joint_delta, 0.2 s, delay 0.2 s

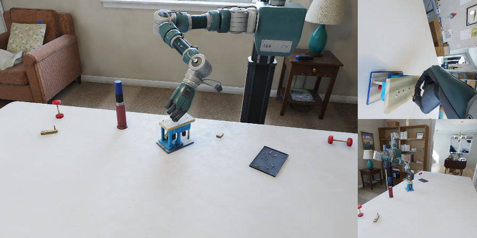R joints 92 71 -109 110 38 -69 43, 532 -389 114, -6 -53 -85, 100 1 -7, 0, tips 17 41 106, 19 52 108, 7 44 71, -10 41 63, -21 39 57. Torso joints 650. Base. Camera 1442 -235 662, -85 -12 -51, -15 99 1

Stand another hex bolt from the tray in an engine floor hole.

R492562544437722658414500t500500499i500500500m500500500r500500500l500500499 B500500500
